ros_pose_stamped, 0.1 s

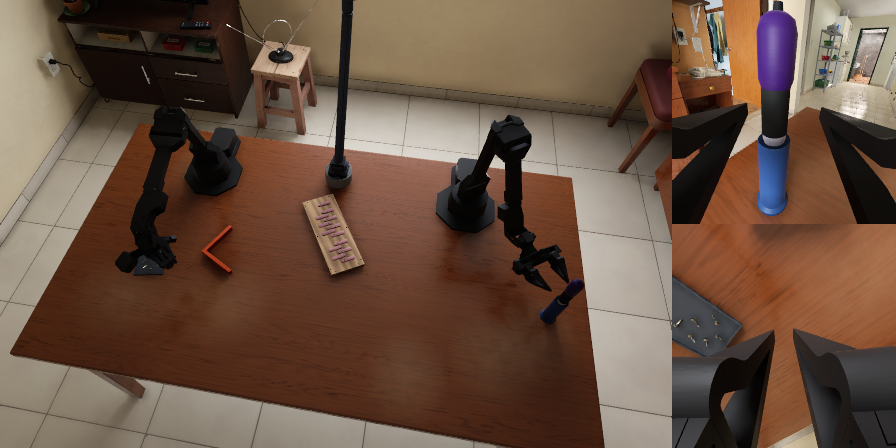R 519 -438 122, 4 6 -100, 57 82 7, 15. L 406 704 160, 82 57 1, 57 -82 0, 60. Camera 1114 200 1395, -54 -10 -83, -18 98 -1
right_pose: {position: {x: 0.5190, y: -0.4375, z: 0.1221}, orientation: {x: 0.298, y: 0.954, z: 0.034, w: 0.008}}
right_gripper: {position: 0.0153}
left_pose: {position: {x: 0.4064, y: 0.7043, z: 0.1604}, orientation: {x: -0.672, y: -0.208, z: -0.679, w: 0.212}}
left_gripper: {position: 0.0596}

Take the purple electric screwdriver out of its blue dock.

right_pose: {position: {x: 0.5031, y: -0.4807, z: 0.1225}, orientation: {x: 0.408, y: 0.913, z: 0.023, w: 0.005}}
right_gripper: {position: 0.0123}
left_pose: {position: {x: 0.4065, y: 0.7043, z: 0.1604}, orientation: {x: -0.672, y: -0.208, z: -0.679, w: 0.211}}
left_gripper: {position: 0.0595}
